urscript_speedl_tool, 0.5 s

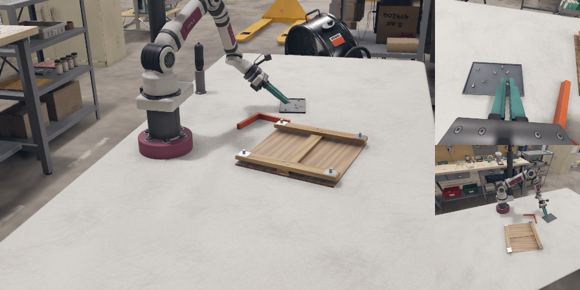R 226 623 1759, 75 65 -13, -18 2 -98, 6. Camera 1419, -1 41 91, 100 4 0

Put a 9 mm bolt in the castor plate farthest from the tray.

speedl(in_tool([0.106, 0.117, 0.021, -0.30, -0.08, 0.75]), a=5)
rq_move(255)
